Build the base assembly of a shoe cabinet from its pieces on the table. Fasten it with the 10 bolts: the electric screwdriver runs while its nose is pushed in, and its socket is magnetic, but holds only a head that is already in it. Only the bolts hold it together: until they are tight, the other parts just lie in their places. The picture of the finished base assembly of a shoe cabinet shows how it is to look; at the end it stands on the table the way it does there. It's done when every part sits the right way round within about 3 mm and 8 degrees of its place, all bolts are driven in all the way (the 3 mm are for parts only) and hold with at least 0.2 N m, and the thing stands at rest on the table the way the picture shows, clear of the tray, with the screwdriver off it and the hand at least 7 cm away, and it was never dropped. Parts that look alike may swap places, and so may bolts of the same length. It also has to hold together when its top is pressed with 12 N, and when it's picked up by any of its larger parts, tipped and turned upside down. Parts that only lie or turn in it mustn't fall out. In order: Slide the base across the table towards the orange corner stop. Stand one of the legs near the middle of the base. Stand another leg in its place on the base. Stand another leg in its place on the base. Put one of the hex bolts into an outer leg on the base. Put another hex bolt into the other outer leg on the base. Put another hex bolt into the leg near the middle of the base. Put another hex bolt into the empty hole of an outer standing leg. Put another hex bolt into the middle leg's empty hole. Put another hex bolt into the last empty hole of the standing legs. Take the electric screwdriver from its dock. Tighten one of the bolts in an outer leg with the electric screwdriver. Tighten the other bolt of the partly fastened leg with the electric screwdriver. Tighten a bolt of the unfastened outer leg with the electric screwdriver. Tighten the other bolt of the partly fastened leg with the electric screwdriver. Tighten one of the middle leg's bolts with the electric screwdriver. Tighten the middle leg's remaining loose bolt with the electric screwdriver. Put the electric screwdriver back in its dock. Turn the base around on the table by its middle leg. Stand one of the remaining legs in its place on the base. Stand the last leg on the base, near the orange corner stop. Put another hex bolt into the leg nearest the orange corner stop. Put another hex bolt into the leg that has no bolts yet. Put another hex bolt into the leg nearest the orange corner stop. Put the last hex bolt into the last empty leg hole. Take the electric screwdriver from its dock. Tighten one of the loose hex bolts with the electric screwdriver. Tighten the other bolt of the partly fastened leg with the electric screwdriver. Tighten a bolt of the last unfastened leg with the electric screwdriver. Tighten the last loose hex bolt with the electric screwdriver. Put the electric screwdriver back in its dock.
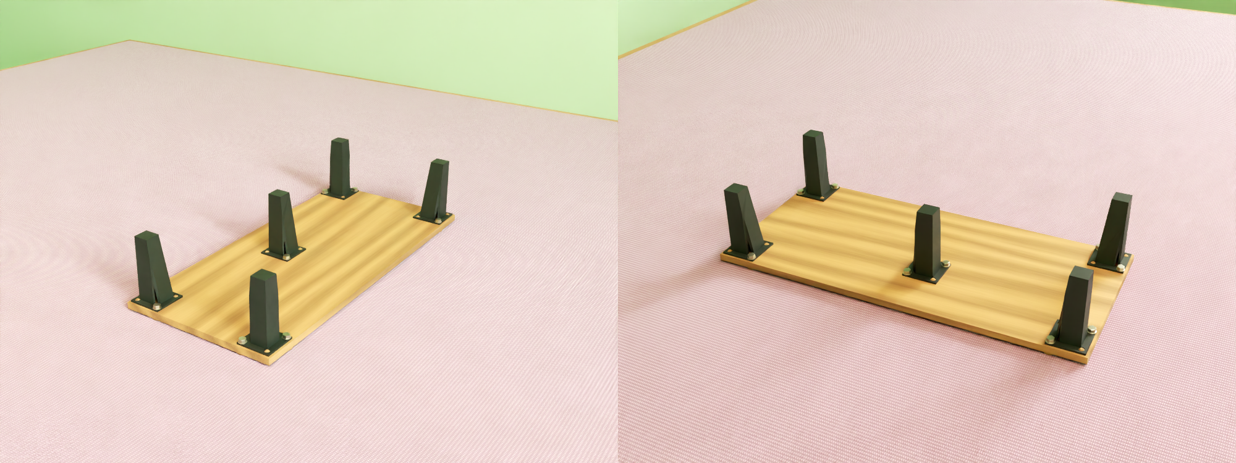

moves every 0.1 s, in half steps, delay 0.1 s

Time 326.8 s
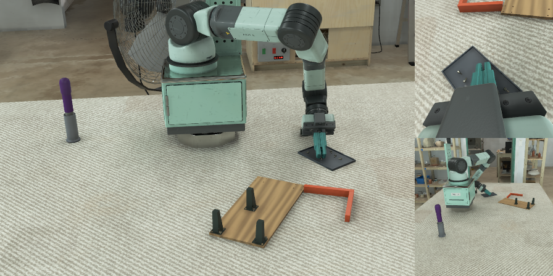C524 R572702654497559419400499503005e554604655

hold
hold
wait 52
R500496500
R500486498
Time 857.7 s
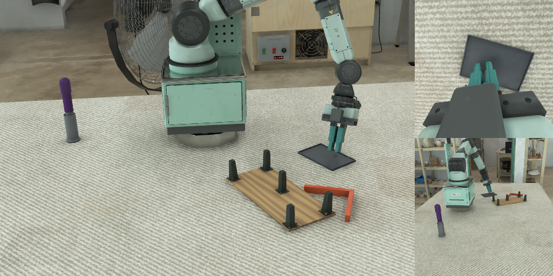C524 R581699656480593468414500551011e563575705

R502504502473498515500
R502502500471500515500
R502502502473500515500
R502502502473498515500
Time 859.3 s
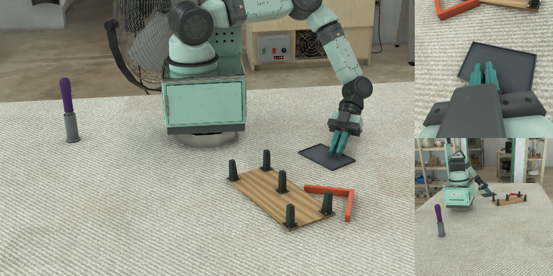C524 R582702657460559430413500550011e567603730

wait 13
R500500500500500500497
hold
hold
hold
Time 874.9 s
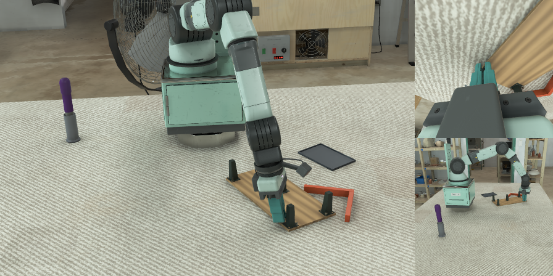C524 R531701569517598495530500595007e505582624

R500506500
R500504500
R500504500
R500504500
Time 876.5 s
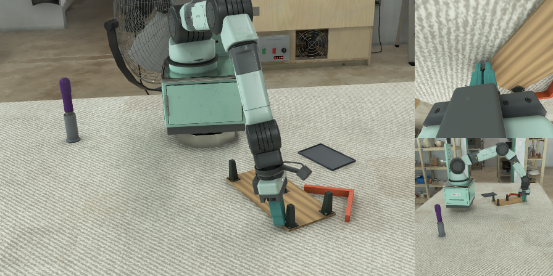C524 R531703569517598495530500595007e505584623

hold
R500500500500500500504
hold
hold
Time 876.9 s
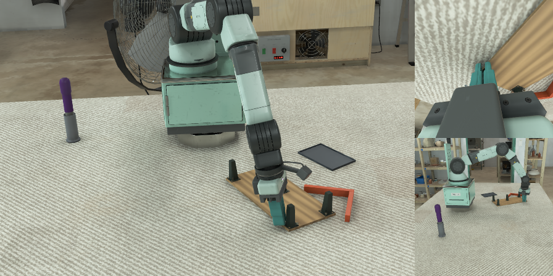C524 R531703569517598495530500595008e505584623

hold
hold
hold
hold
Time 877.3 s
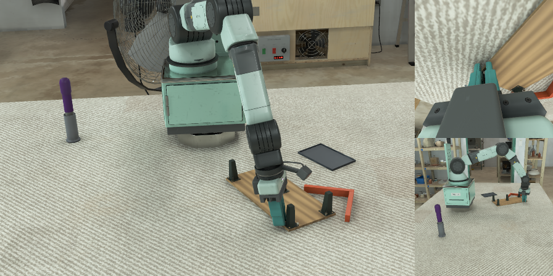C524 R531703569517598495530500595011e505584623

hold
hold
hold
hold
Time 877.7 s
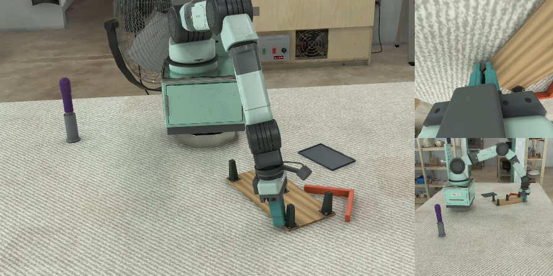C524 R531703569517598495530500595011e505584623

hold
hold
hold
hold
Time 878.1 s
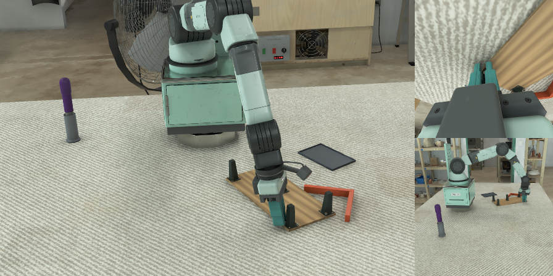C524 R531703569517598495530500595011e505584623

hold
hold
hold
hold
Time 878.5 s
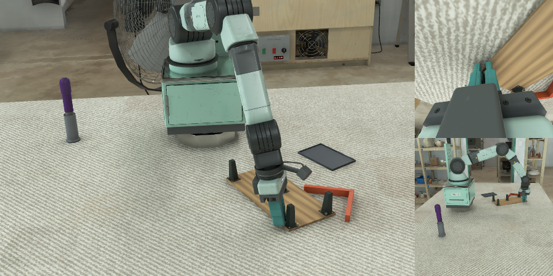C524 R531703569517598495530500595011e505584623

hold
hold
hold
hold
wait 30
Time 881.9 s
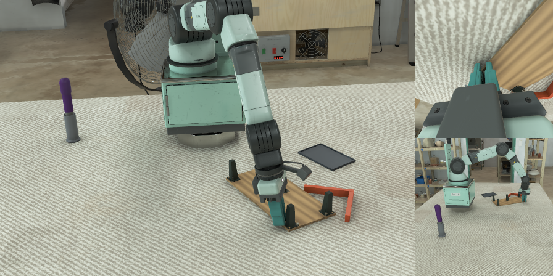C524 R531703569517598495530500595011e505584623

hold
hold
hold
hold
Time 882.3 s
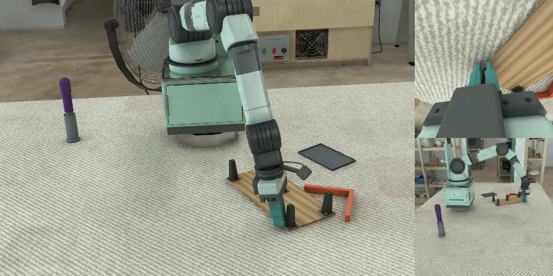C524 R531703569517598495530500595011e505584623

hold
hold
hold
hold
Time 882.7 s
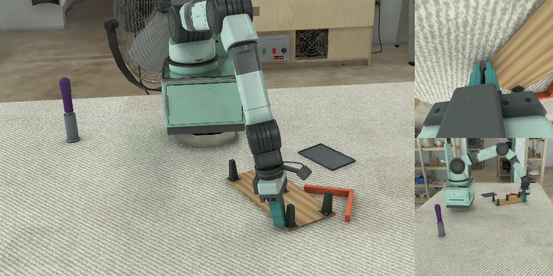C524 R531703569517598495530500595011e505584623

hold
hold
hold
hold
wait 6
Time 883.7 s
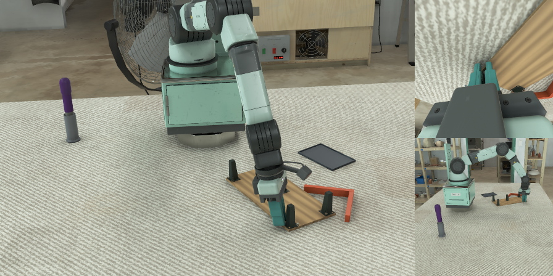C524 R531703569517598495530500595011e505584623

hold
hold
hold
hold
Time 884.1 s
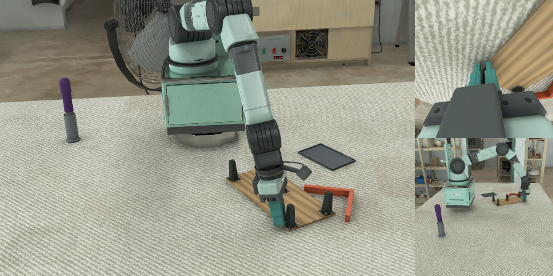C524 R531703569517598495530500595011e505584623

hold
hold
hold
hold
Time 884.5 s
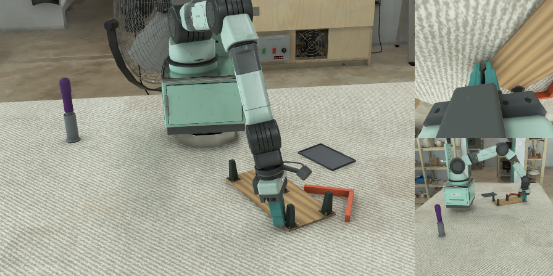C524 R531703569517598495530500595011e505584623

hold
hold
hold
hold
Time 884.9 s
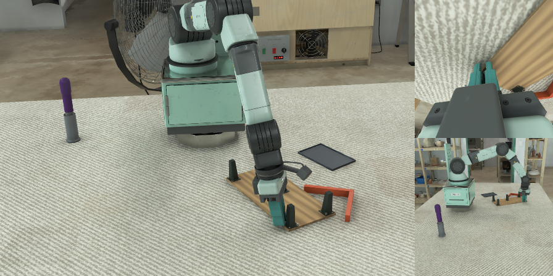C524 R531703569517598495530500595011e505584623

hold
hold
R498496500
R494486501
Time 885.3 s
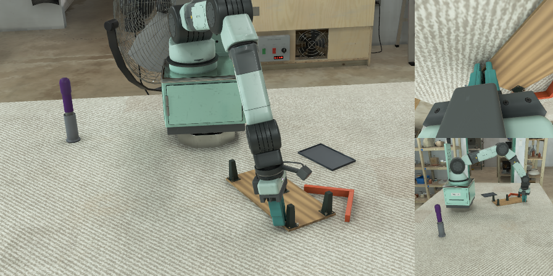C524 R531703569517598495530500595011e505584623

R485470503
R473450505500502498500
R452446507501502494500
R431458507502506488500
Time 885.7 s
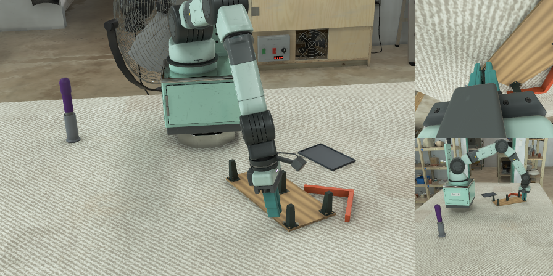C524 R527696570518598495530500595011e503578624

R413472508503508484500
R400478510505510483500
R396478513506510481500
R393480515506512479500
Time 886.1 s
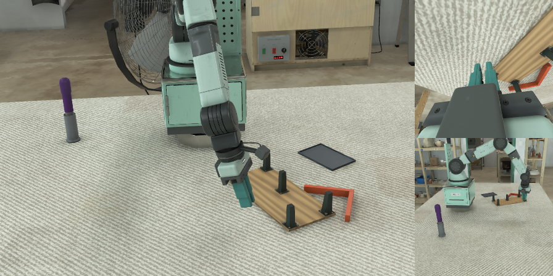C524 R509690572528596496536494593011e485571624

R393480518506512479500
R398478524506510481500
R397478527508510481540
R398478532508510481540e398498532
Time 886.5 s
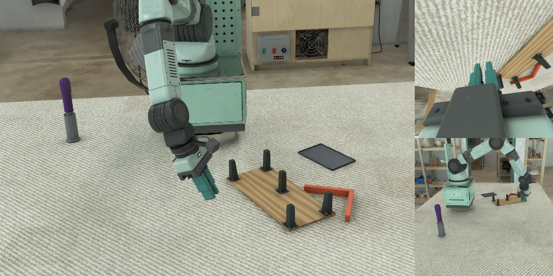C524 R488685576541591496541485590011e461568628

R396480535508510481540
R399478538509510483537
R398478544511512486500
R404476547509512485500
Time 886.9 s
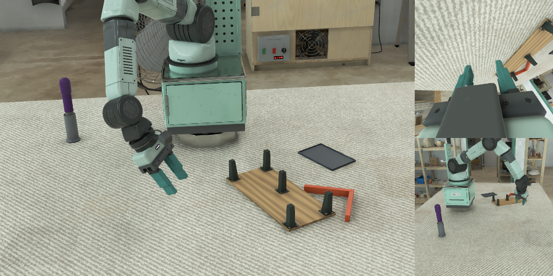C524 R467681583552585498545474585055e442567635

R405476551508510487500
R403476553510510488500
R404474557512510490500
R405476561512510490500e451496544
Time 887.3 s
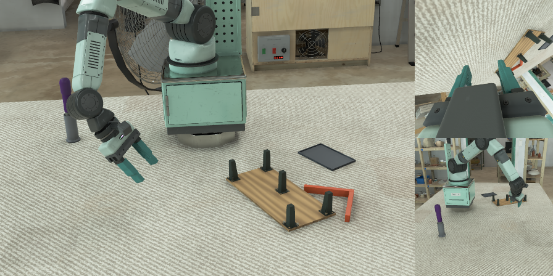C524 R447676594559581499549465580056e430566643

R412476565510508492500
R416476570511510494500
R419474574511510498500
R420476577510510500500
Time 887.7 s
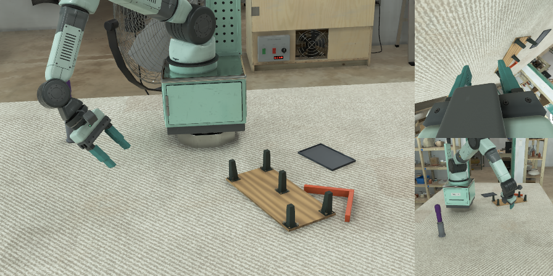C524 R429671607563577500553457573056e421564652

R422478579510508502500
R423476583512508502500
R429474584511510506500
R433476585511510508500
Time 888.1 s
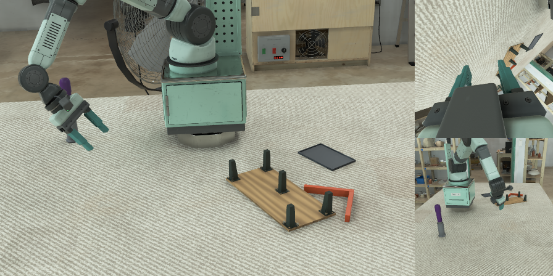C524 R413666624562578502558453566056e417560660

R437478588510510512500e493472546
R438480590510510514500
R440478592507510516500
R443476595507510518500
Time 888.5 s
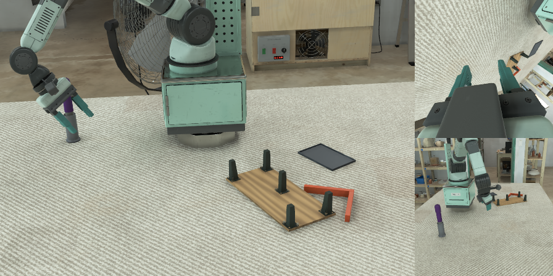C524 R400661642555583502567454559056e416554670

R447476598508510520500
R449476600508512522500
R453476601506512523500
R454476601505512525500
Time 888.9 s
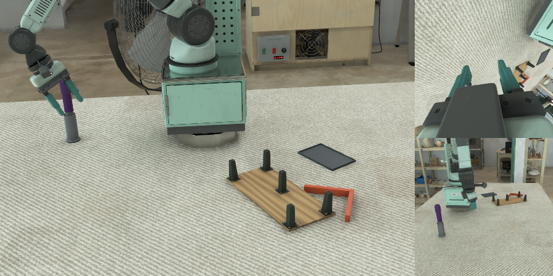C524 R389656662543590502577462550056e419547678

R456474602505512527500
R460472606503514529500e531460553
R463472609502514531500
R467474612500514533500
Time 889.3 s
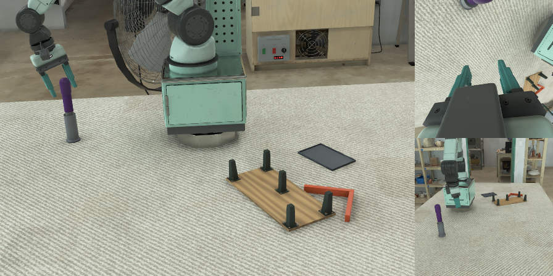C524 R381651684525597501588477542056e424539688

R474476603500512531500
R483476599501514529500
R490484577500510522500
R493498550499506514500
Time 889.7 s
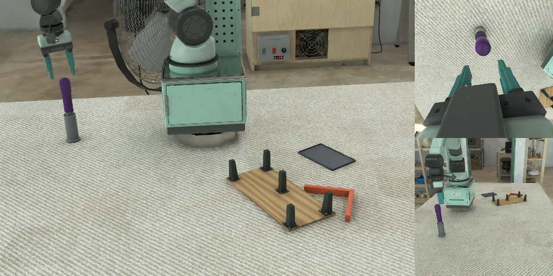C524 R376646705504600500594496533056e432532698

R496512522
R499514506
R500510502500502500500
hold
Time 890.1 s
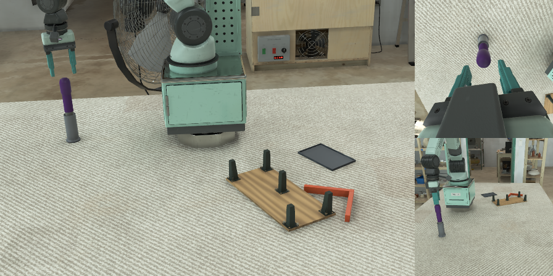C524 R375648709500600499595500532056e433531701

R500502500
hold
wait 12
R498510500
R498524502
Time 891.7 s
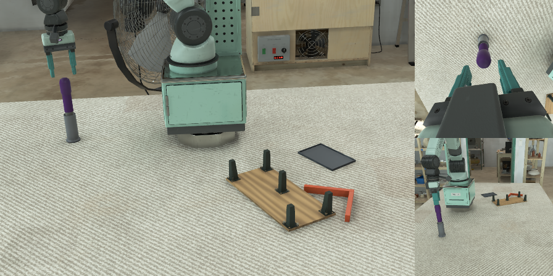C524 R375648709500600499595500531056e432532700

R500546502
R502562500500500500496
R502568500e456530506
R502564500500500500488
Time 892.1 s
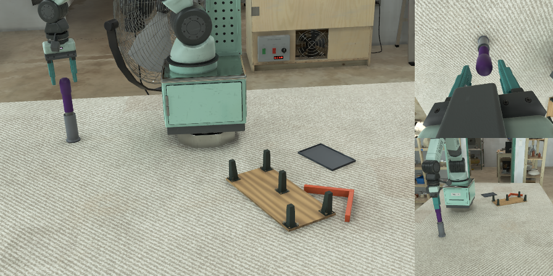C524 R375657709500600499595500531056e426535700

R500548500
R500530500
R500512502
hold
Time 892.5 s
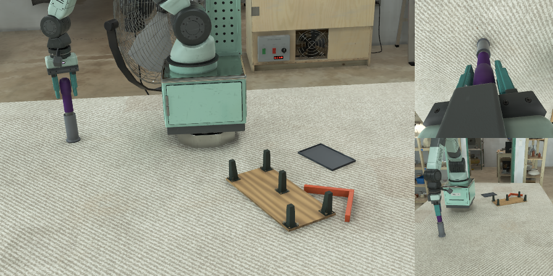C524 R375667709500600500595500531044e420540701

hold
R500500500500500500460
R500500500500500500460
R500500500500500500460
R500500500500500500462
